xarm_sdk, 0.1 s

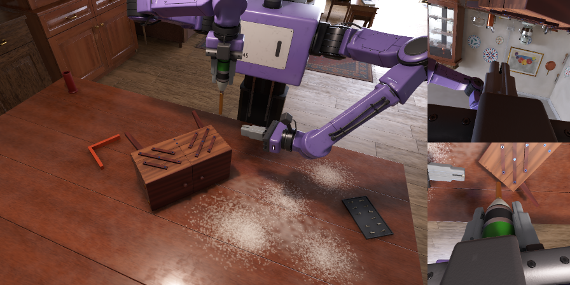R 420 -39 392, 0 -1 -100, 24 -97 1, 37. L 429 50 232, -10 -98 -17, 99 -10 -2, 2. Base. Camera 1066 182 785, -68 -25 -69, -38 93 3
right.set_servo_cartesian([419.8, -39.5, 392.1, 179.3, 0.3, 13.6])
right.set_gripper_position(335)
left.set_servo_cartesian([428.9, 50.2, 231.5, -174.1, 80.0, 90.0])
left.set_gripper_position(17)
base.move(0.0, 0.0, 0.0)

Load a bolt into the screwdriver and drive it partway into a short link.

right.set_servo_cartesian([424.2, -6.3, 390.3, 179.7, -0.1, 14.7])
right.set_gripper_position(245)
left.set_servo_cartesian([426.2, 29.0, 231.9, -178.5, 81.7, 85.6])
left.set_gripper_position(0)
